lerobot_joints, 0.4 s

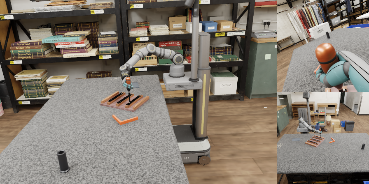R joints -8 63 39 65 43 48 -27, 450 446 164, -69 58 -43, 67 74 -8, 0, tips 13 34 102, 18 40 103, 5 36 102. Torso joints 494. Base. Camera 362 2037 743, 3 -93 -36, -100 -1 -6
{"j1.pos": -7.8, "j2.pos": 62.6, "j3.pos": 38.9, "j4.pos": 65.0, "j5.pos": 43.3, "j6.pos": 47.6, "j7.pos": -26.6, "grip.pos": 0, "thumb_x.pos": 12.6, "thumb_y.pos": 34.3, "thumb_z.pos": 102.3, "index_x.pos": 17.7, "index_y.pos": 40.0, "index_z.pos": 103.1, "middle_x.pos": 5.1, "middle_y.pos": 35.7, "middle_z.pos": 101.6, "t1.pos": 493.7, "forward.pos": 0.0, "left.pos": 0.0, "turn_left.pos": 0.0}

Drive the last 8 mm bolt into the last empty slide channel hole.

{"j1.pos": -8.3, "j2.pos": 63.1, "j3.pos": 38.8, "j4.pos": 64.6, "j5.pos": 43.2, "j6.pos": 47.3, "j7.pos": -26.7, "grip.pos": 0, "thumb_x.pos": 10.9, "thumb_y.pos": 52.4, "thumb_z.pos": 94.3, "index_x.pos": 15.7, "index_y.pos": 24.7, "index_z.pos": 94.7, "middle_x.pos": 4.2, "middle_y.pos": 33.2, "middle_z.pos": 100.0, "t1.pos": 493.8, "forward.pos": 0.1, "left.pos": -0.1, "turn_left.pos": 0.0}
